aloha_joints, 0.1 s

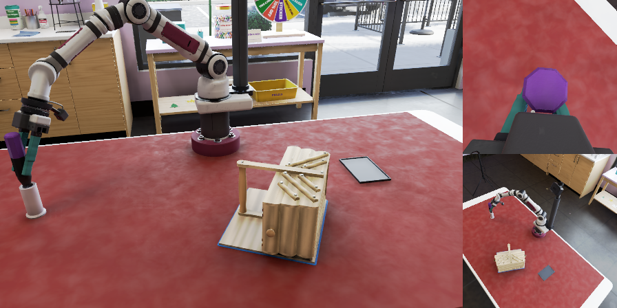R joints 64 47 76 12 37 -48, 304 -522 136, 37 -33 -87, -66 -75 0, 31. Camera 1202 -152 570, -88 15 -45, 18 98 -2
[1.120, 0.819, 1.322, 0.215, 0.643, -0.844, 0.39]

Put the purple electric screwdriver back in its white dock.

[1.122, 0.834, 1.328, 0.237, 0.620, -0.857, 0.00]
